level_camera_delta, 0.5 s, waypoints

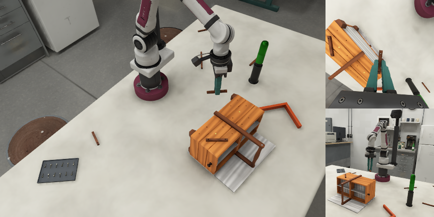R 164 710 653, 4 100 -3, -1 3 100, 9. Camera 921, -5 78 63, 100 6 0

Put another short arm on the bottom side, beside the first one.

R487497396499500501496
